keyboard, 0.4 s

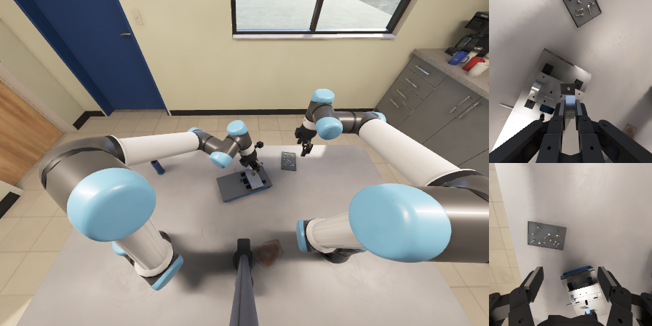R 290 618 561, -1 100 0, 2 0 -100, 79. L 57 698 492, 32 95 -1, 71 -25 -66, 13. Camera 1616, 0 80 60, 100 0 0

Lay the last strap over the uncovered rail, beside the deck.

L> d9 f29 s36 i5 e22 j14 x13
